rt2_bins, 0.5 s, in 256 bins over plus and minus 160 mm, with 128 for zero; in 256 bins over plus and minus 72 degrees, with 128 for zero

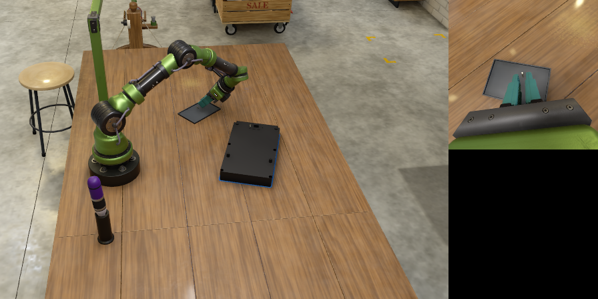R 340 342 798, -57 34 -75, 50 86 1, 14. Camera 143 -1389 1902, 13 78 -61, 99 -14 3

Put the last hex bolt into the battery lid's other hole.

0 110 137 117 128 128 128 217
